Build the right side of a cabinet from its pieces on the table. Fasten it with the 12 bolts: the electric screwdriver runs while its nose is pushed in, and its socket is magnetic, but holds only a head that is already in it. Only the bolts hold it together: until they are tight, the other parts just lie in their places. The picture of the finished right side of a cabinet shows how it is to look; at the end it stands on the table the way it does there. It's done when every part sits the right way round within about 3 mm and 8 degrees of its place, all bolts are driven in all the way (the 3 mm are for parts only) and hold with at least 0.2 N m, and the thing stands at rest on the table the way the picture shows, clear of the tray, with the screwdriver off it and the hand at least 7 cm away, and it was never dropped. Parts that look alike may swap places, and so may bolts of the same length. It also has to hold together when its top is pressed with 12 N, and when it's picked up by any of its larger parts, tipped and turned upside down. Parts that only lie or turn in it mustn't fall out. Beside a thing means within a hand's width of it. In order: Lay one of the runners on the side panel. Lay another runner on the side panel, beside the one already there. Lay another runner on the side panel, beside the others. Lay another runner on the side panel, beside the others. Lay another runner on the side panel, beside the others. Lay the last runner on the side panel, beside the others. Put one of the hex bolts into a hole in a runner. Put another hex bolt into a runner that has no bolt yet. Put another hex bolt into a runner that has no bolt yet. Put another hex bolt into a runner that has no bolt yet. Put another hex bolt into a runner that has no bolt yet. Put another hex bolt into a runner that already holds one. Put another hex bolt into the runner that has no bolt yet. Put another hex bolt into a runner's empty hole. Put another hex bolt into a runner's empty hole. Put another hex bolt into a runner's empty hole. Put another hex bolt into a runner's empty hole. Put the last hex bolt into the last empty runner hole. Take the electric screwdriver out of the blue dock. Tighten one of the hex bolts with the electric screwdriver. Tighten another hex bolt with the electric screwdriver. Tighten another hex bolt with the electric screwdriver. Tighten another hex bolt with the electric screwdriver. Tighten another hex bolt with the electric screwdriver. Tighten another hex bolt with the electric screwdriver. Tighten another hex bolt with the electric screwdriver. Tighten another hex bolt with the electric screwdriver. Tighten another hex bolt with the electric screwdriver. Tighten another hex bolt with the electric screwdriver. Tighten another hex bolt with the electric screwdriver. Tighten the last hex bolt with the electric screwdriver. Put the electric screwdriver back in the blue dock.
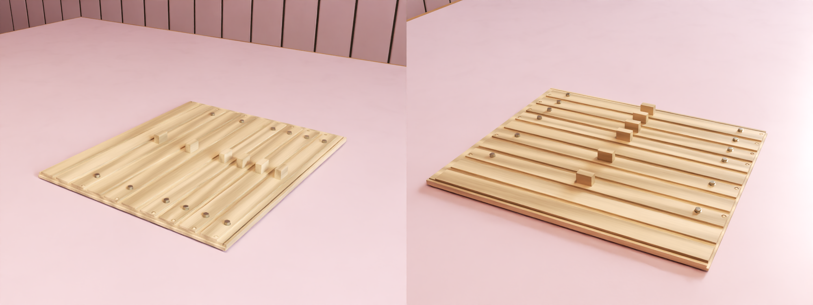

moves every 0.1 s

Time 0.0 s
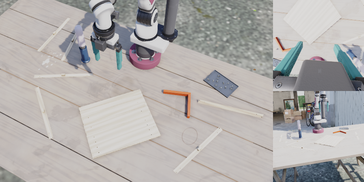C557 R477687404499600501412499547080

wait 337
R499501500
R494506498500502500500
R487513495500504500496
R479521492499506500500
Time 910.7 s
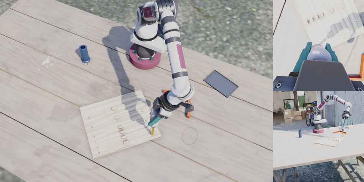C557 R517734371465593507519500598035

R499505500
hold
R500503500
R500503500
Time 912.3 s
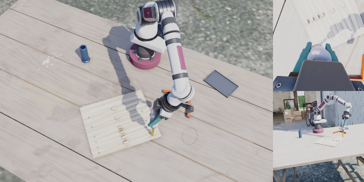C557 R517735370465593507518500598035

hold
R500503500
hold
hold
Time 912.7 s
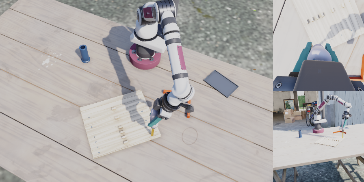C557 R517736370465593506518500598035

hold
R500504501
hold
R500503500
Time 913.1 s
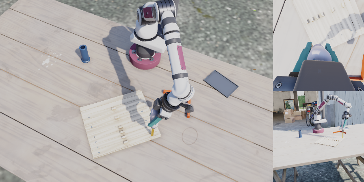C557 R517736371465593506518501598035

hold
hold
hold
hold
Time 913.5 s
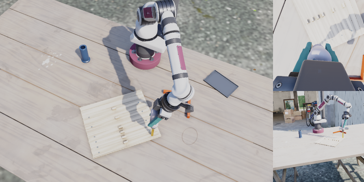C557 R517736370464593506518500598035

hold
hold
hold
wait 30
R499503500500500499500
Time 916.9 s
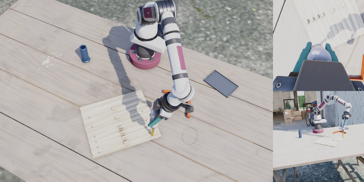C557 R517736370465593506518500598035

R495500501499500496500
R492498502498500493500
R489500502498500491500
R487502502499500491500
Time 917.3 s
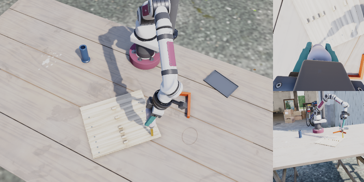C557 R513735371476597504518500598035

R486503502499500490500
R486504503498501490500
R487504503498501491500
R487504503498500491500
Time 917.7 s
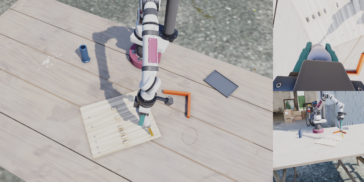C557 R507737372494600501518500598035

R487505503499500491500
R488506502499500492500
R490505503499500494500
R492503503499500495500
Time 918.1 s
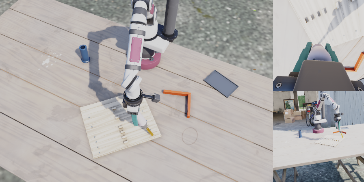C557 R502739373510600498518501598035

R494499501501501498500
R498494500502501501500
R503488499501501506500
R508485499502500510500
